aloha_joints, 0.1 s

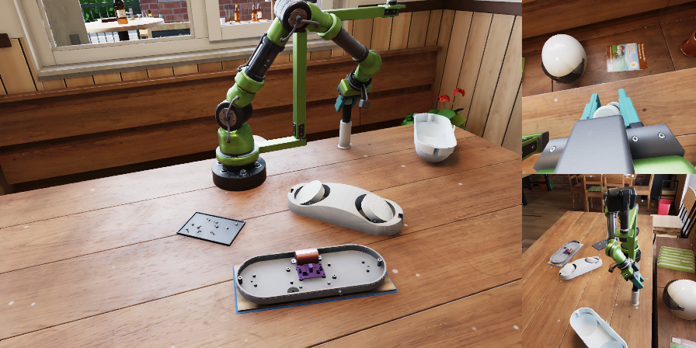R joints -52 29 42 104 5 64 -121, -97 411 149, -61 1 -79, 0 100 1, 35. Camera 967 -203 556, -84 24 -49, 30 95 -5
[-0.910, 0.513, 0.730, 1.818, 0.094, 1.121, -2.117, 0.37]

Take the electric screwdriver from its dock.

[-0.910, 0.508, 0.732, 1.813, 0.092, 1.129, -2.115, 0.00]
